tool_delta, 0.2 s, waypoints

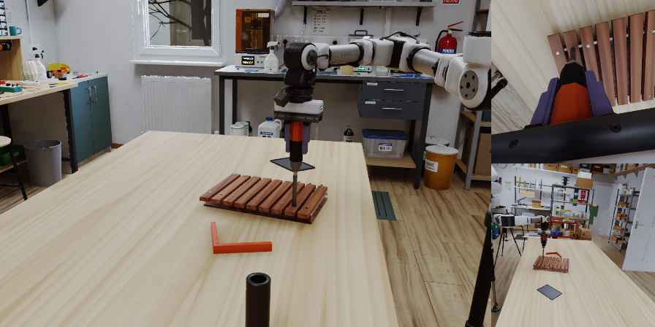R 132 298 1116, 0 100 0, -93 0 38, 31. Base. Camera 494, 0 29 96, 100 -1 0

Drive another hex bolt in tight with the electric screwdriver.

R500500503500500500469
